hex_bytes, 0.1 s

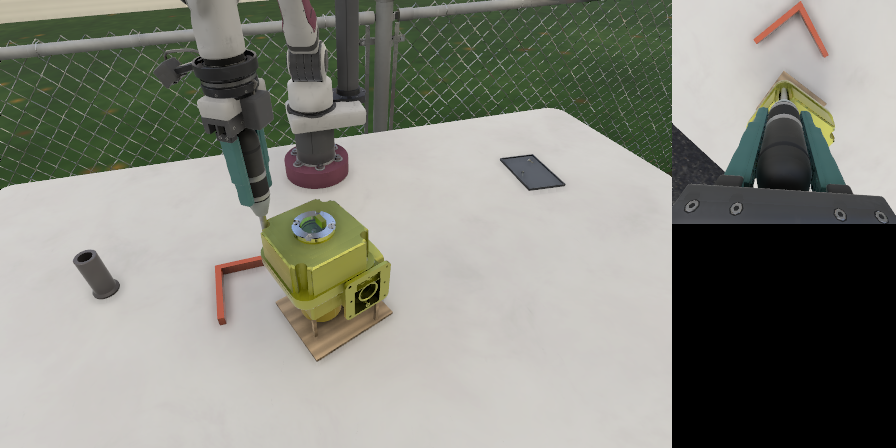R -122 297 426, 2 100 -1, 41 0 91, 35. Camera 561, -2 65 76, 100 4 0

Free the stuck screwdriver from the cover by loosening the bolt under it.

800800800800800800FF2
